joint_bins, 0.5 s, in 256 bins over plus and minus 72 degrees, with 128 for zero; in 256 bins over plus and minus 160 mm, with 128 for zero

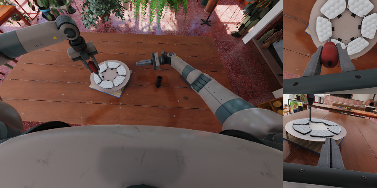R joints 49 14 -59 45 -45 68 -104, 673 58 96, -10 98 -17, 100 10 0, 2. L joints 75 59 -81 117 -99 90 -93, 524 321 198, 0 0 -100, 49 -87 0, 36. Torso joints 769. Base. Camera 117 4 712, 43 2 -90, 5 -100 0

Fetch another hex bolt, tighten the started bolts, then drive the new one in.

128 129 127 129 129 128 128 0 136 125 127 128 134 132 131 0 128 128 128 128
